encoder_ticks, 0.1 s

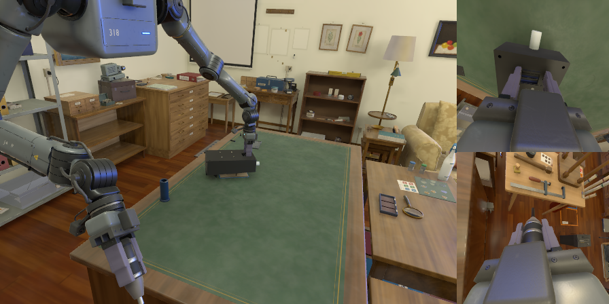R joints -31 20 1 115 14 -46 -18, 391 -407 316, 64 -30 -71, 15 -86 49, 37. L joints 9 47 -8 26 -52 -20 58, 259 664 136, 1 0 -100, 54 -84 1, 47. Torso joints 738. Base. Camera 697 -708 750, -34 85 -40, 92 39 5
1697,2271,2062,3358,2206,1525,1844,37,2156,2580,1956,2339,1462,1820,2704,47,738,0,0,2048

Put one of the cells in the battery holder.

1697,2271,2062,3359,2206,1525,1843,27,2081,2610,1990,2460,1425,1802,2782,47,738,0,0,2048
